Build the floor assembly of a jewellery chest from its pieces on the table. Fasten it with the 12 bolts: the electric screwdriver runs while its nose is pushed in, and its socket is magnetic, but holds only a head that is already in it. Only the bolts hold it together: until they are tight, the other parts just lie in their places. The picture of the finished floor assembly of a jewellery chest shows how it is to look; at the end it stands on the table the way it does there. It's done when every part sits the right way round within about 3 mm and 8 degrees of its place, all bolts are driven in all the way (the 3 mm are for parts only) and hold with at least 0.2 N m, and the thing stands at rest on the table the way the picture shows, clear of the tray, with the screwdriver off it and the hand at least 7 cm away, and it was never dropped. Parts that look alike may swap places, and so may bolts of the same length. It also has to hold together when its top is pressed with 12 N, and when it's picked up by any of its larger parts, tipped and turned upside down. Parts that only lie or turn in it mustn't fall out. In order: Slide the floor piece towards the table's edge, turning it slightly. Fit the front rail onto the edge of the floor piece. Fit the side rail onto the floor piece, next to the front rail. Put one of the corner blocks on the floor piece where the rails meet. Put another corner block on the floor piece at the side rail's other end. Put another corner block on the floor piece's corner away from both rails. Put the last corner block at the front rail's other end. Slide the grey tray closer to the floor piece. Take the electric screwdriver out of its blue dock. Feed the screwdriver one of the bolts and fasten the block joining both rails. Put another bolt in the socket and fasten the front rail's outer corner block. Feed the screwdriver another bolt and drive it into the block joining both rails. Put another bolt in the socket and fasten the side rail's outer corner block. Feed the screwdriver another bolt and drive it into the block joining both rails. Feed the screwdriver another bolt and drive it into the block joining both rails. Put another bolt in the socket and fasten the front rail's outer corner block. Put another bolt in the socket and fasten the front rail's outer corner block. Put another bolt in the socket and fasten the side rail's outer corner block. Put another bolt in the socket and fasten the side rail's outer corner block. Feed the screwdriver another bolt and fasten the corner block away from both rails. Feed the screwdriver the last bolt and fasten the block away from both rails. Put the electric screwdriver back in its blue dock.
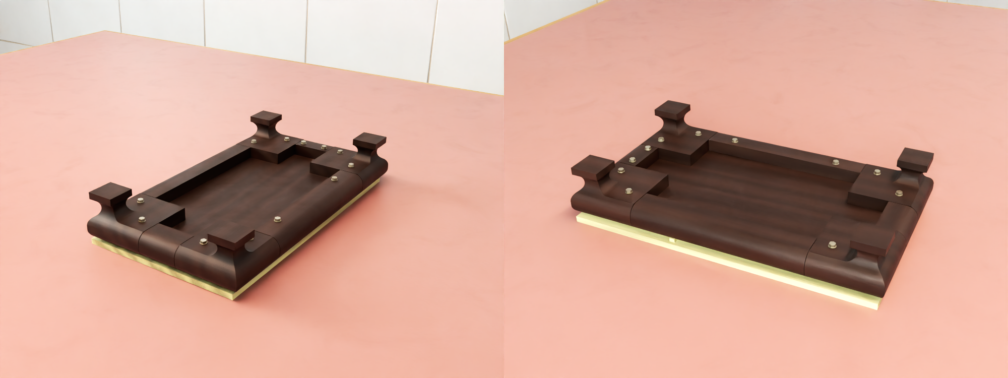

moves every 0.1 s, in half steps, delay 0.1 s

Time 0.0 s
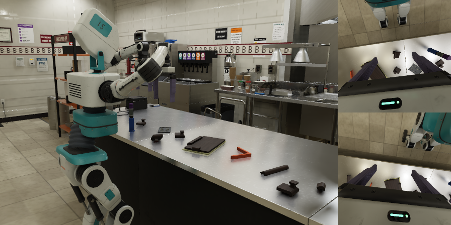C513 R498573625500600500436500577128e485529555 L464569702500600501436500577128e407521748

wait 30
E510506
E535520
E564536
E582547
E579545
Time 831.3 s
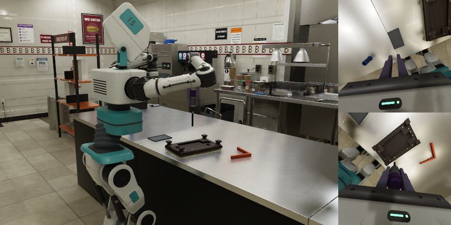C513 R538585654500600500597500478033e548538582 L474585737499600500538500407017e408539766

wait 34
E501500
E516500
E543500
E571500
E585500
E576500
E549500
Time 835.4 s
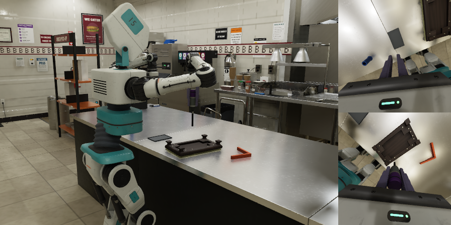C513 R538585654500600500597500478033e548538582 L474586737499600500538500407017e408539766

hold
hold
hold
hold
hold
hold
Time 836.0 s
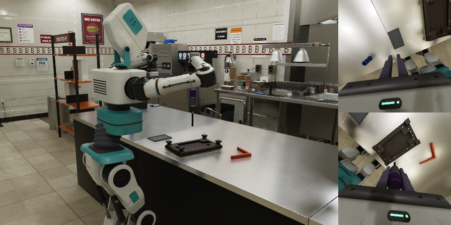C513 R538585654500600500597500478033e548538582 L474585737499600500538500407017e408539766

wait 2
R499498501 B500500503
R497498506500498500500 L494500503 B500500508
R496498513500496500500e499492510 L486500506500496500500 B500500515
R495498520500496500500 L482500507 B500500522
R494498523500494500500 L479498510499494499500 B500500528
R494498523500494500500 L479498510500494500500 B500500534
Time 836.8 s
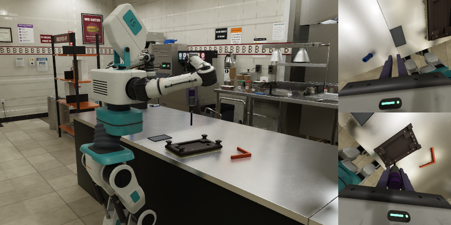C513 R536586661500600500599501484033e550537590 L467586740499600500544500410017e400540766

R492498521501494499500 L479500506500494500500 B500500540
R493498519502494499500 L478500506500494500500 B500500546
R492498519500496500500 L478500505500494500500 B500500552
R492498519500496500500 L480500503500496500500 B500500557
R493498517500494500500 L482500503500496500500 B500500561
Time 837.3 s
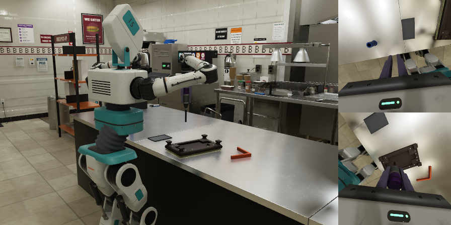C513 R528585684500600500600500505033e555537616 L444585747500600499562500422017e373541759

R492498514 L482500502500496500500 B500500565
R491498512502496499500 L484500500500496500500 B500500569
R490498512502496499500 L484500499498496501500 B500500573
R490498511500496500500 L486500497 B500500576
R491498510 L489500498500496500500 B500500578
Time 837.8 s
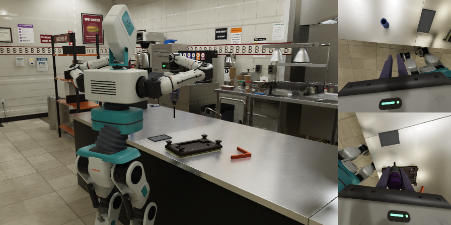C513 R510586712500600501594500535033e553536653 L410585747500600499582499443017e339542739

R492498507500498500500 L489500499 B500500580
R493498504 L491498498 B500500582
R494498503502498500500 L493500497500498502500 B500500583
R496498502 L494500497 B500500583
R496498500500498500500 B500500584
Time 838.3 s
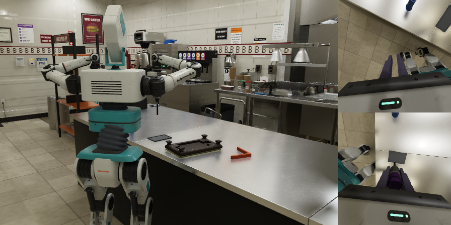C513 R480586735500600500577500563033e540536693 L375585735500600499596500473017e310542706

B500500583
B500500582
R504496499 L502500500 B500500580
R506496499500502500500 L503500503 B500500579
R506498500 L505500504500502500500 B500500576
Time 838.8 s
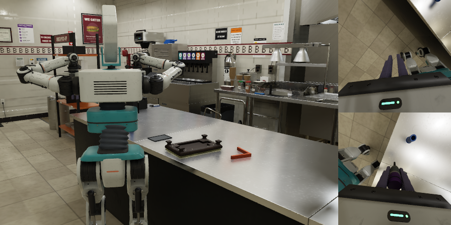C513 R446586746500600500553500585033e515536726 L346585714500600499600500505017e294542666

R507498498500502500500 L505500504 B500500573
R510498498 L506500507500502500500 B500500569
R512498499502504501500 L506500510500502500500 B500500566
R513498501 L508500511500504500500 B500500562
R513498501500504500500 L507500511500504500500 B500500557
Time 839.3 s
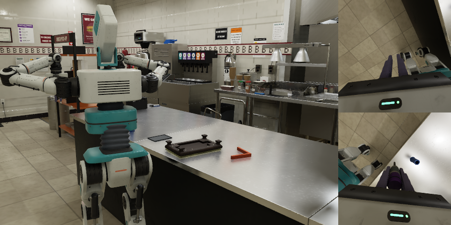C513 R417585748500600500530500595033e489536747 L328586691500600499595500531017e291542631

R516498501 L508498513500504500500 B500500551
R518498503500504500500 L508500516500504500500 B500500546
R519498505500506500500 L509500518500506500500 B500500540
R520498504500506500500 L508500518500506500500 B500500535
R520498505500504500500 L508500518500504500500 B500500529
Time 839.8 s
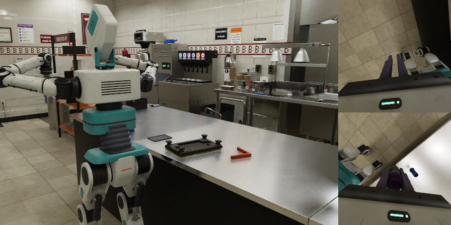C513 R400585745500600500515500599033e471537757 L321586675501600499590500544017e294541609

R521498504500504500500 L507500518500504500500 B500500522
R521498504500506500500 L507500521500506500500 B500500515
R523498506500506500500 L508500523500506500500e502490520 B500500509
R522498506500506500500e526498498 L509500521500506500500
R521498505500506500500 L508498517500506500500
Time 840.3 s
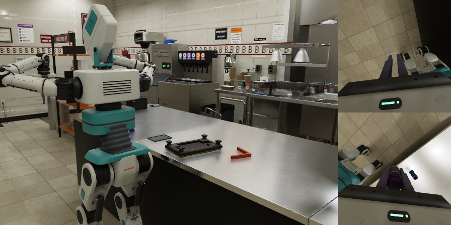C513 R397586744500600500513500599033e467538760 L320586673501600499588500547017e296540605

R514498503 L505500514
R507498502499502499500 L503500509
R503498500
R503498500
hold
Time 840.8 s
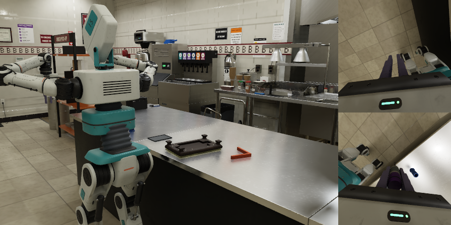C513 R400585745500600500516501599033e471538760 L321585676501600499590500544017e297539608

L500500500
L500500500500502500500
hold
L500500500500500500500
hold
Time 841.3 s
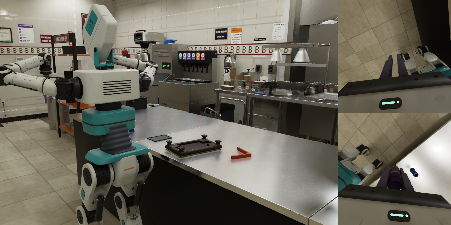C513 R401585745500600500516500599033e471538760 L321585676501600499590500544017e297539608

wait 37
B505500500
B514500501
R496500501 L497502500500498500500 B524500502
L496502498 B534500503
R496500501 B543500504
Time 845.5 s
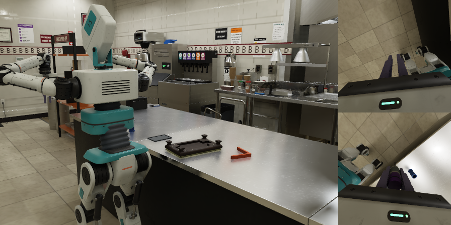C513 R397585749500600500516500599033e467538764 L318585679501600500590500545017e293539612

R497498500 B551500504
R496498501500498500500 L497502500 B557500505
B561501505
R497498500 L499500499 B565501505
B566500506
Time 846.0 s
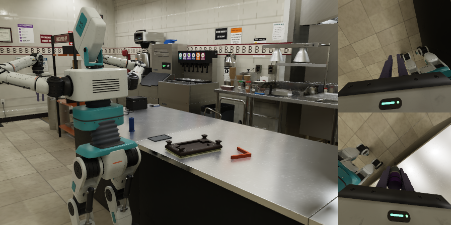C513 R375585770500600500513500599033e445538786 L297585699501600499589500546017e275539630

L500500500 B566500506
B564500505
B561500505
B556500505
R502498499 B550501504
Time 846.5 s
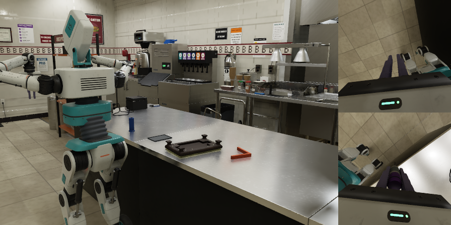C513 R348585796500600500511500599033e418538813 L272585723501600499588500548017e251539654

B542501503
R503498497 L500500500 B533500503
R504498499 L503498500 B524500502
R506496500 L504498502 B514500501
R504496499500502500500
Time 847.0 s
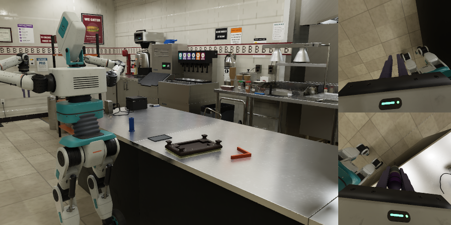C513 R332586811500600500510500600033e402538829 L257586737501600499587500549017e236539668

L503498500
R504496499
hold
hold
hold
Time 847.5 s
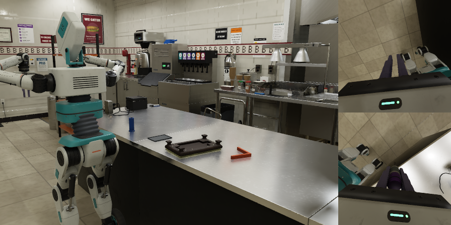C513 R332585812500600500511500599033e402538830 L257585738501600499587500549017e236539669

L500500500
hold
hold
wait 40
B500500498
R504498502 L501500504 B500500494
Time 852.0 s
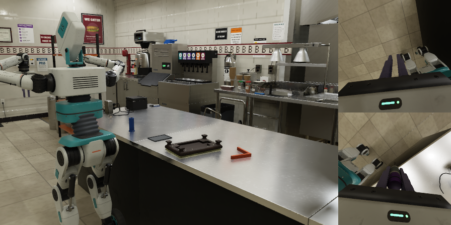C513 R332585812500600500511500599033e402538830 L256585738501600499587500549017e236539670

R511498504500502500500 L503500510500502500500 B500500487
R518498506500506500500 L506500516500506500500 B500500480
R522498504500506500500 L510500521500506500500 B500500473
R522498504500506500500 L509500522500506500500 B500500467
R523498503500506500500 L508500520500506500500 B500500462
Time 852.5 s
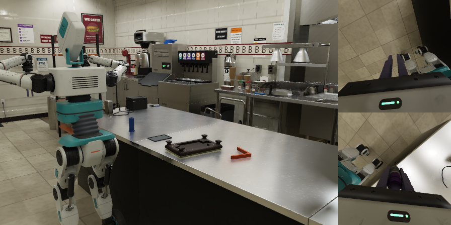C513 R342585814500600500520500598033e412538827 L260585748501600499591499541017e234539681

R520498503500506500500 L510500518500506500500 B500500456
R520498502 L510498518 B500500450
R521498500500504500500 L511498518502504501500 B500500445
R521498499500506500500 L511500514502506501500 B500500441
R518498499500506500500 L512500514500506500500 B500500436
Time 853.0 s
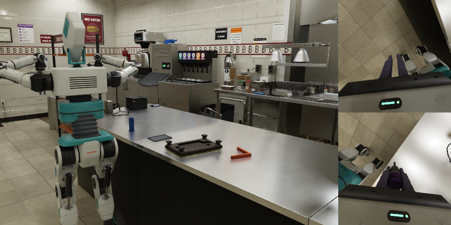C513 R368585816500600500541500591033e439539815 L273585770500600499598500520017e234538709

R517498499 L511500512500504500500 B500500431
R517498499498504499500 L510500511500504500500 B500500428
R514498496 L511500508 B500500425
R511496496500502500500 L510500507500502500500 B500500422
R510496495500502500500 L509500505500502500500 B500500420
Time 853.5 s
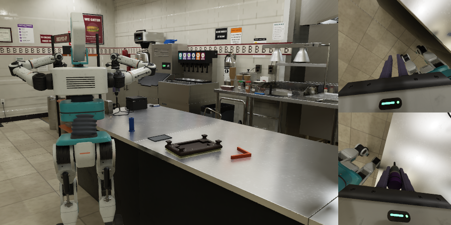C513 R402586810500600499567501574033e469540788 L297585795500600499599500489017e243538747

R508498494500504500500 L507500504502504501500 B500500419
R505498495 L505500503 B500500417
R505498497 L506500501 B500500416
B500500416
B500500417
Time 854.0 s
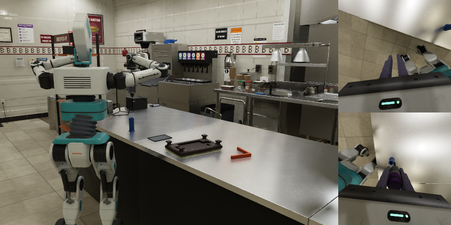C513 R435585791499600500588501548033e492541749 L331585811500600499590500457017e265537783

B500500418
R498498500 L498500500 B500500419
R498498502 L496500501 B500500421
R496498503 L494500499 B500500423
R495498505500498500500 L492498500500498500500 B500500426
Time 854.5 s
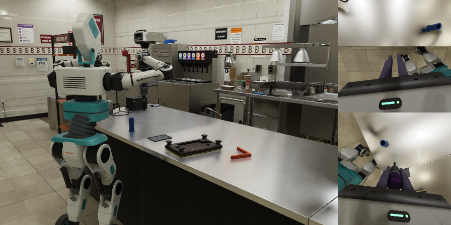C513 R459585765499600500598501518033e500541707 L366585816499600499572500431017e294538810

R494498508 L490498501 B500500430
R494498511500496500500 L488500503500496500500 B500500434
R494498511 L487500501 B500500438
R495496512500496500500 L487500500499496498500 B500500442
R495498515500496500500 L485500502499496498500 B500500447
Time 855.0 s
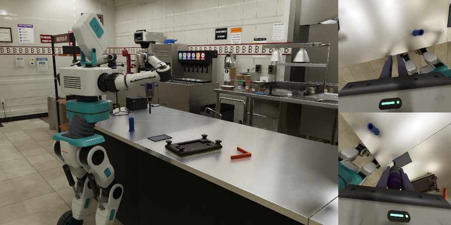C513 R470586740499600500600501494033e496541674 L393585812499600499554500416017e322538825

R494498516500496500500 L483500506500496500500 B500500453
R495498518499496498500 L483500507500496500500 B500500458
R494498519500496500500 L482500506500496500500 B500500464
R495498519500494500500 L481500508500494500500 B500500470
R494498521502494499500 L479500510500494500500 B500500477
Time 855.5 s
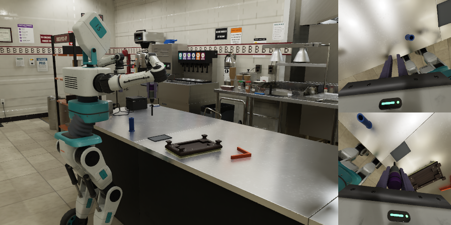C513 R474586726499600500598501481033e489540656 L407585807499600499542500409017e339539831

R496496522501494499500 L478500509500494500500 B500500483
R496496522500494500500 L478500509500494500500 B500500489
R495498521500494500500 L480500508500494500500
R495500521 L480500508500496500500 B506500500
R495498518500496500500 L483500508500496500500 B513500500
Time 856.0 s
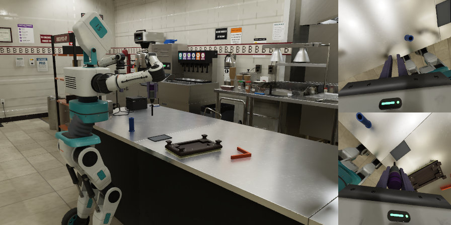C513 R475585725500600500598501481033e487539655 L408585807499600499542500409017e341539833

L493502507 B514500500
R501500504
R497496500 L496498498
L494496497
hold
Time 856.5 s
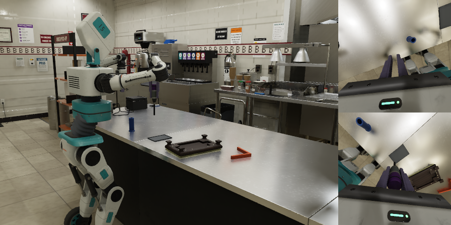C513 R477585731499600500599501483033e491539661 L409585811499600499543500410017e342540836

hold
hold
R499498499
hold
hold
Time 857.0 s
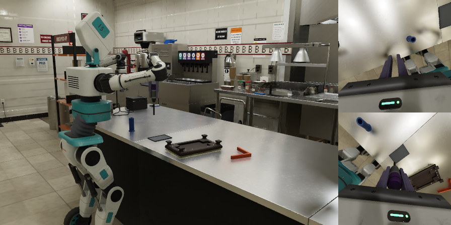C513 R477585731500600500599501483033e491539660 L408585811499600499543500410017e341540836

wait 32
R500504500 L500506500
R500518500e500520500 L500520500e500520500
R500528500 L500530500
R500522500e500526500 L500524500e500528500
R500508500 L500510500
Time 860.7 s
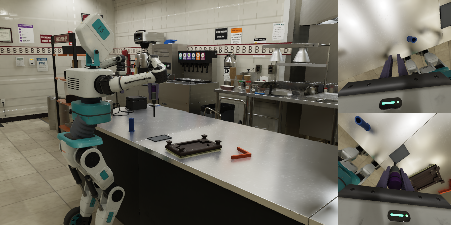C513 R477589731499600500599501483033e491542660 L409589811499600499543500410017e341543836

hold
hold
hold
hold
hold
hold
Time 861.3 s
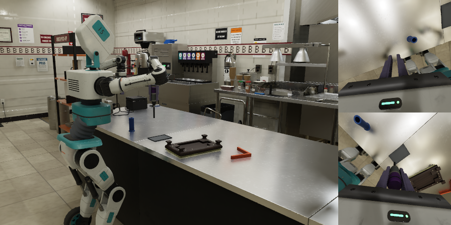C513 R477591731499600500599501483033e491544660 L409591811499600499543500410017e341545836

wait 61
R494498506 L496504504
R484500518 L487514512e477496499
R471502533500498500500 L478528523
R458502548500496500500 L468538536e450514503
R449502559500496500500 L461550546
R443504565500496500500 L456556550
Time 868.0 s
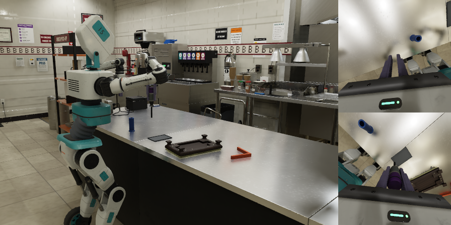C513 R471591737499600500599501484033e491543668 L404596816499600499543500410017e334546836

R442506569 L453560553
R442508569503496500500 L453560553
R440508568503496500500 L455560551
R442506569501496499500 L459556547
R442504569500496500500 L465546539
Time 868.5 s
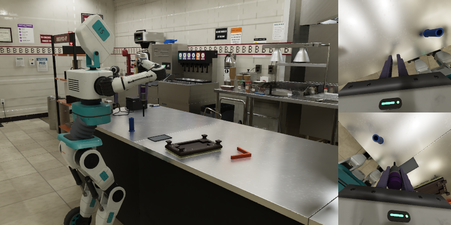C513 R455594756499600500599501488033e488540690 L392612830499600499543499410017e318555835

R440506571501496501500 L474534530
R439508569503496500500 L484522521
R440508568503496500500 L493510510
R446510562503496500500
R455512554
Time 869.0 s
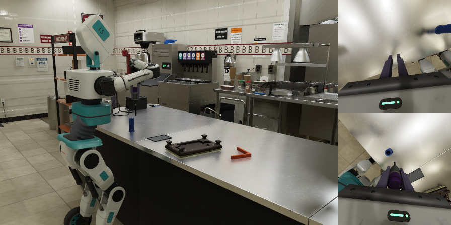C513 R439596775500600500600500492033e477539712 L386621837499600499543500410017e311558833

R465514542500498500500
R477514528500498500500
R487510515
hold
hold
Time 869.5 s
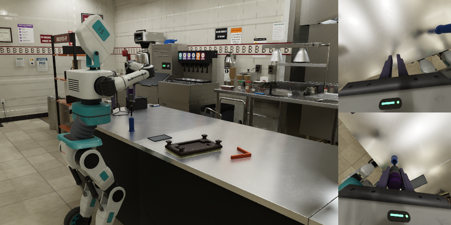C513 R430600785500600500600500494033e469541722 L386621837499600499543500410017e311558833

hold
hold
hold
R500498500
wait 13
R499500501
R497502500
R497506500
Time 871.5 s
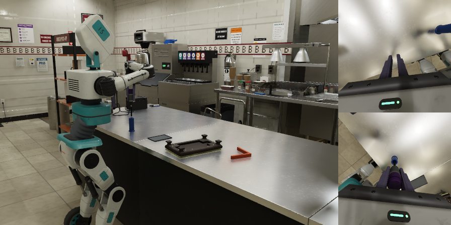C513 R430600786500600501600500494033e469541722 L386621837499600499543500410017e311558833

R497514500
R497522500
R499530499
R500540500
R500548500
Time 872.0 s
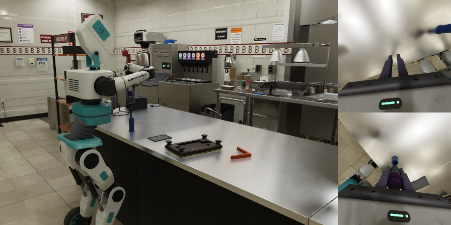C513 R429605785500600501600500494033e469544722 L386621837499600499543500410017e311558833

R500554500
R500558500
R499556499
R499548499
R500536500
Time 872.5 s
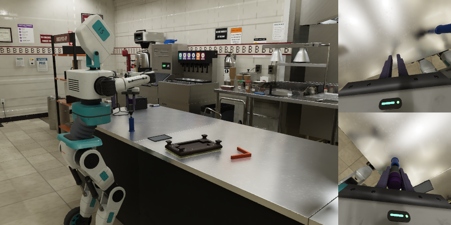C513 R429621785500600500600500494033e470551723 L386621837499600499543500410017e311558833

R500524500
R500514500
R499510499
hold
R496502498
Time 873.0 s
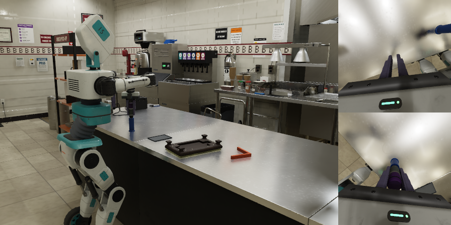C513 R430627785500600501600500493033e471555723 L386621837499600499543500410017e311558833

hold
hold
hold
R496502498500500503527
hold
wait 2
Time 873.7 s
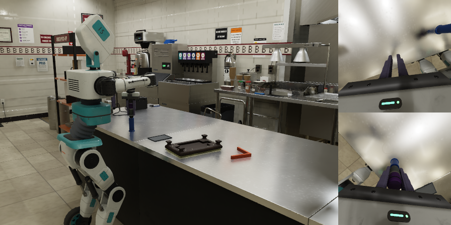C513 R430628785500600501600500493033e471555723 L386621837499600499543500410017e311558833

R497502500
hold
hold
R500498500
hold
R501488499
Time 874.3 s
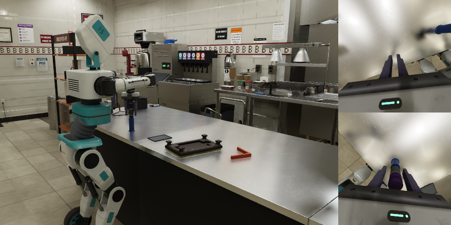C513 R429628785499600501600501493060e471555723 L386621837499600499543500410017e311558833

R501478499
R500464500
R501450501
R500438500
R500432500
